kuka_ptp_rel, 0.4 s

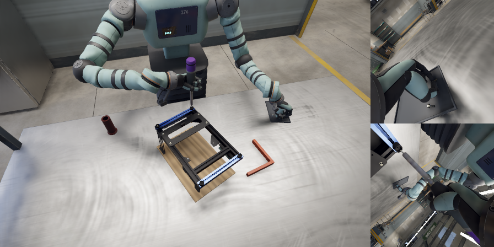R joints 61 48 -54 106 -62 47 13, 450 35 278, 48 86 -17, -87 45 -19, 0, tips 31 55 85, 16 29 61, 4 27 61. L joints 17 23 4 91 22 -111 121, 469 448 0, 14 -2 -99, -9 -100 0, 0, tips 15 -32 89, 16 -48 91, 5 -36 56. Torso joints 255. Base. Camera 993 -133 744, -63 10 -77, 20 98 -4

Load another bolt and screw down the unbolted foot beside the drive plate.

L: GRIP(0.6)
L: SET_thumb({thumb_x -0.1, thumb_y -1.0, thumb_z 0.1})
L: SET_index({index_x 0.1, index_y 1.4, index_z 0.1})
